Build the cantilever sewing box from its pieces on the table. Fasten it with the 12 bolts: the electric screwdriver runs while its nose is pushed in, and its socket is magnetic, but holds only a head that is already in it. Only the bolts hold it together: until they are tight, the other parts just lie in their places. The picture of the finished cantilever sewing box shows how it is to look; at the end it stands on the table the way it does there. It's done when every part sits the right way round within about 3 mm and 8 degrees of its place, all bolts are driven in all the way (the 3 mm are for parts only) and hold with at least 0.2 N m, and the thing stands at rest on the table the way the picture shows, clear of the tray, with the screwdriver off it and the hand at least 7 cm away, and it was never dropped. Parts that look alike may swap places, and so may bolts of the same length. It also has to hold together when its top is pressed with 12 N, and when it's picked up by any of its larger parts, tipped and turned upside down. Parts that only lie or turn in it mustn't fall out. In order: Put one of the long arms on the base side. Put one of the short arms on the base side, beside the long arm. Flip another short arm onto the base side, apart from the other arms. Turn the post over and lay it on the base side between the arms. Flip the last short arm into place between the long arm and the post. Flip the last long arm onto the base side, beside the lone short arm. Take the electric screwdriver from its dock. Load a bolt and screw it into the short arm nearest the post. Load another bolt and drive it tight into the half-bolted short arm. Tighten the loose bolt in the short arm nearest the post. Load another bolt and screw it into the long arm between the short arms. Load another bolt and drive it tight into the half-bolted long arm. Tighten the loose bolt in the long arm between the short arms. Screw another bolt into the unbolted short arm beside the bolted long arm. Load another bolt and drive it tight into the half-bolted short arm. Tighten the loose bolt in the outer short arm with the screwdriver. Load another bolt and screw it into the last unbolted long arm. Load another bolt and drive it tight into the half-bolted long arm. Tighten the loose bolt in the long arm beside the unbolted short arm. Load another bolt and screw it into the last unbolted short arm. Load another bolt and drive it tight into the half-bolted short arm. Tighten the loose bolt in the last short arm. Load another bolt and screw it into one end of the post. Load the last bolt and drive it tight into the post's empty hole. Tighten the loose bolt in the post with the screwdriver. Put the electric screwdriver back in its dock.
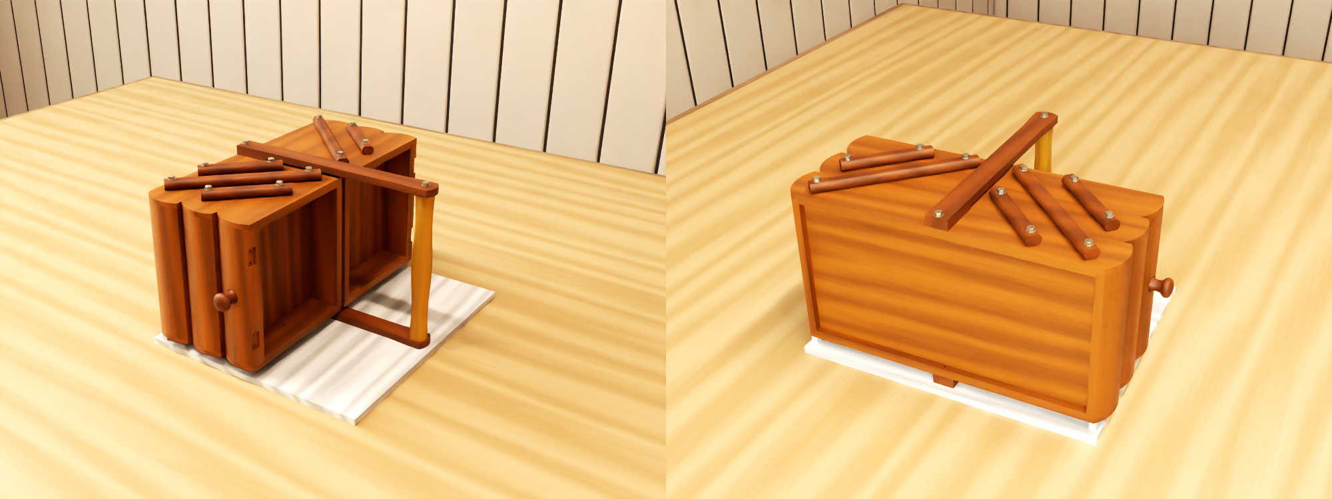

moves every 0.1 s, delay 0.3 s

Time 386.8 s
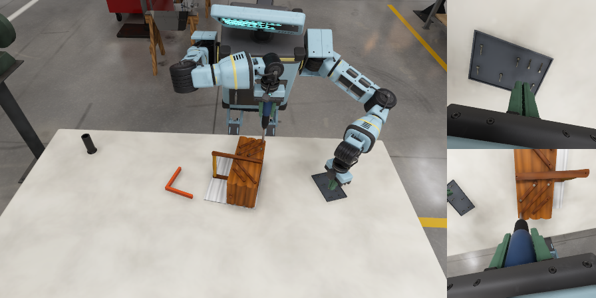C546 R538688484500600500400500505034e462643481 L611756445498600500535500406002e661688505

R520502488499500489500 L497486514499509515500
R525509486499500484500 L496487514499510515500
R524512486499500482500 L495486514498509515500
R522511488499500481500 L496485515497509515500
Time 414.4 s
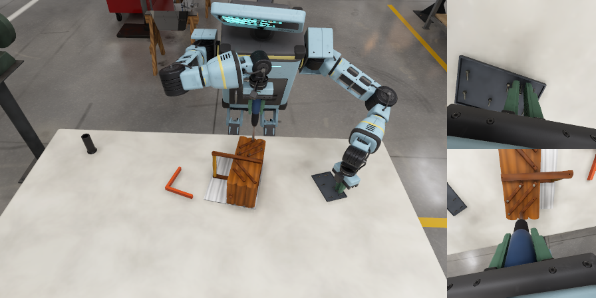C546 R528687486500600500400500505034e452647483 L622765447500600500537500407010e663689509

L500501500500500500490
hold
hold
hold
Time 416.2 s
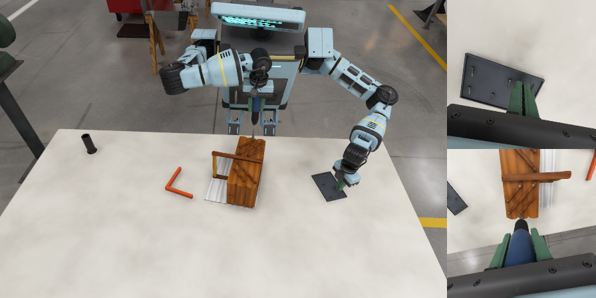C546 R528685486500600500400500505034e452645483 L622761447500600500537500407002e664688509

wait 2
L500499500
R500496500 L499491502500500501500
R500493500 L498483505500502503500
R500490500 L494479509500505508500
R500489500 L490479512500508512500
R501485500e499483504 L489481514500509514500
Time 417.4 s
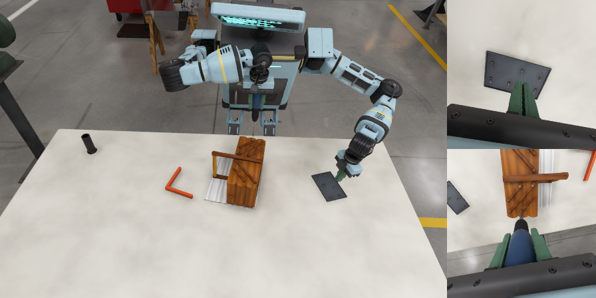C546 R528680486500600500400500505034e452641484 L618750452485599501527505404002e669684515

R532513481499500483500 L490484511497509516500
R530517484499500482500 L489483513497509516500
R529518486499500482500 L488483514496508515500
R528518487499500482500 L487484513497507513500
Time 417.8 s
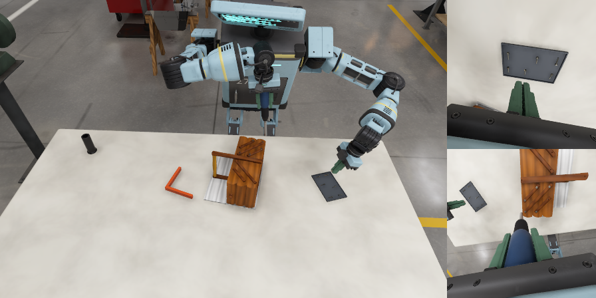C546 R538677480516599499401516505034e454641483 L613744458463593501511506401002e673680522

R527518487499500482500 L487485511497506510500
R528519487499500481500 L489487507498504506500
R529520488499500482500 L491489505
R528522491499500484500 L495494502500500501500
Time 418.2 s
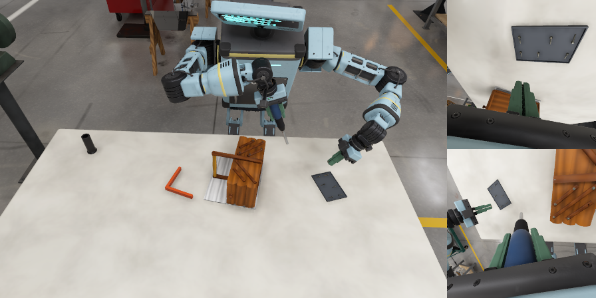C546 R550685474541591498409541505034e454654481 L608736463444583503498502400002e676677528

R527520494499500486500
R522517496499500490500e506524498 L500500500
R518514498499500494500
R514512499500500497500 L500500501
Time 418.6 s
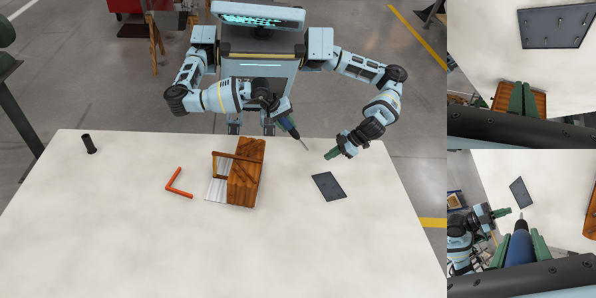C546 R563694469563578497422563504034e454669481 L604732465440580503495500400002e677676529

R511505499
R505506500
hold
hold
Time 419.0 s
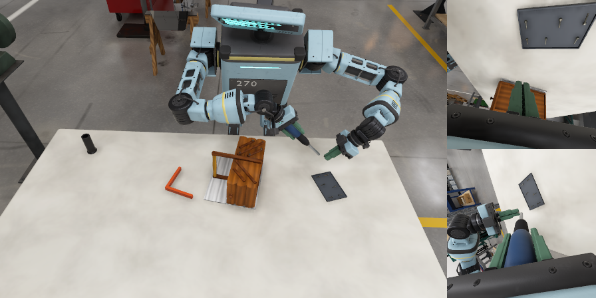C546 R571701467570571497429570503034e458677481 L604731465440580503495500400002e677677529

hold
hold
hold
hold
hold
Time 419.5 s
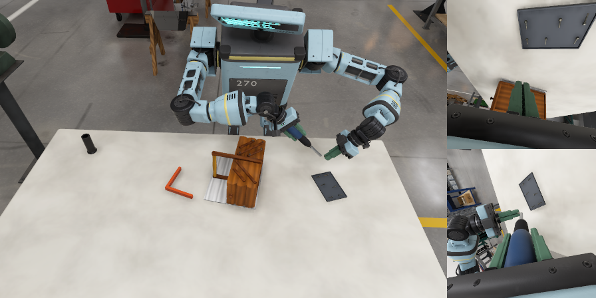C546 R572702467570571497429570504034e459678481 L604732465440580503495500400002e677677529

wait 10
L499500500
L496501500
L494502500
L493501500
L494500501
L495498500
L497498500
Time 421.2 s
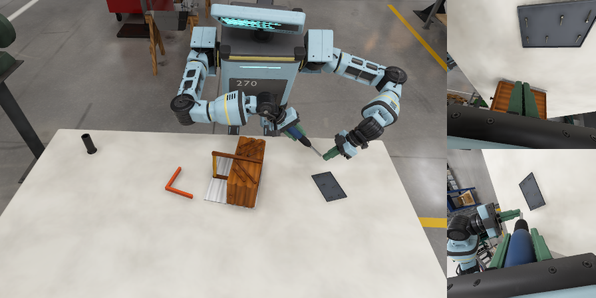C546 R572702467570571497429570504034e459678481 L603732465440580503495500400002e677678529

L497497500
L497497501
L497497501
L496496500
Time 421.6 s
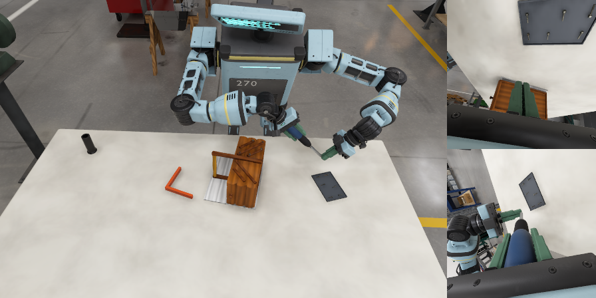C546 R572702467570571497429570504034e459678481 L601732466440580503495500400002e677678528

L496496500
L495496500
L495495500
L495495500
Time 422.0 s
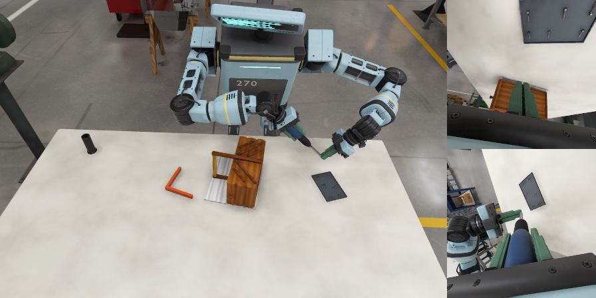C546 R572702467570571497429570504034e459678481 L600731466440580503495500400002e677678527

hold
L498498500
L502501500
L503503500
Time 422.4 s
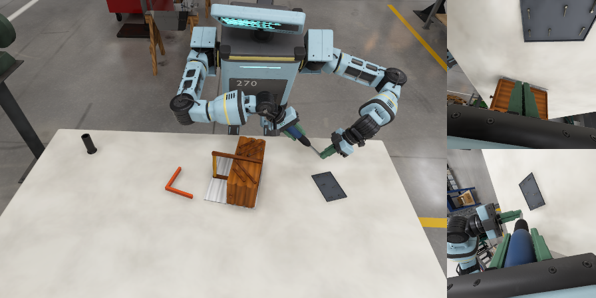C546 R572702467570571497429570503034e458678481 L599730466441580503495500400002e676678527

hold
hold
hold
hold
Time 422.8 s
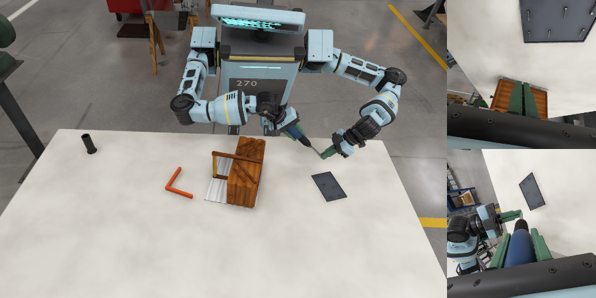C546 R572702467570571497429570503034e459678481 L600731466440580503495500400002e677678527

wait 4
R500499500500500499500
L500501500500500500514
L500501500500500500509
hold
L500500500
hold
